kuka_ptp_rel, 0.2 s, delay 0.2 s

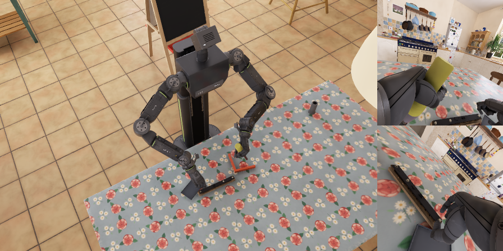R joints 56 67 -85 100 38 -33 51, 533 -312 820, 8 3 -100, 98 16 8, 12, tips 14 22 91, 14 57 92, 5 36 62, -9 34 55, -18 33 50. L joints 44 24 -63 103 18 -38 97, 546 -88 963, 11 -83 -54, -99 -4 -14, 0, tips 15 -40 99, 18 -43 106, 4 -33 100, -10 -38 103, -23 -44 91. Torso joints 732. Base. Camera 1294 -691 2513, -55 25 -80, 49 87 -6

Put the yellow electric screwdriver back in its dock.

R: PTP_REL {A1 0.05, A2 -1.14, A3 0.69, A4 -2.04, A5 0.17, A6 -2.42, A7 1.93}
R: GRIP(12.0)
L: PTP_REL {A1 -4.72, A2 6.30, A3 4.32, A4 4.73, A5 -1.79, A6 1.10, A7 2.78}
